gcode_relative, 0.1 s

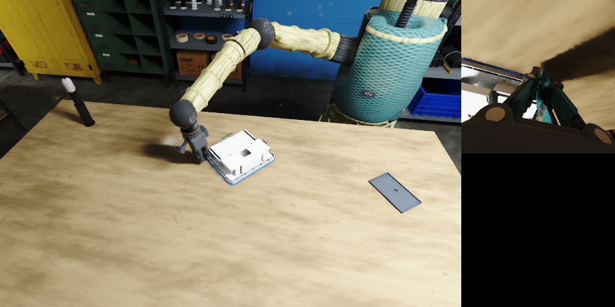R 936 -438 34, -20 8 -98, -34 -94 -1, 6. Base. Camera 1423 15 750, -57 -38 -73, -55 84 -1

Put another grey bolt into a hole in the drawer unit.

G91 G1 X-0.4 Y0.4 Z0.0 A0.0 B0.0 C0.0 S0.3
